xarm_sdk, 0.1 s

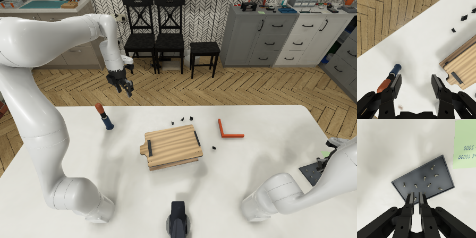R 218 -697 828, -1 0 -100, -21 -98 0, 9. L 546 270 1035, 0 0 -100, -51 -86 0, 62. Camera -84 -1 1581, 63 -1 -77, -1 -100 0
right.set_servo_cartesian([218.2, -696.5, 828.5, -179.8, 0.4, -11.9])
right.set_gripper_position(91)
left.set_servo_cartesian([546.2, 269.6, 1035.3, 179.9, 0.1, -30.8])
left.set_gripper_position(618)

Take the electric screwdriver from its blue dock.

right.set_servo_cartesian([214.9, -697.3, 817.0, -179.8, 0.1, 2.9])
right.set_gripper_position(95)
left.set_servo_cartesian([540.1, 324.2, 1036.3, 179.8, 0.1, -30.5])
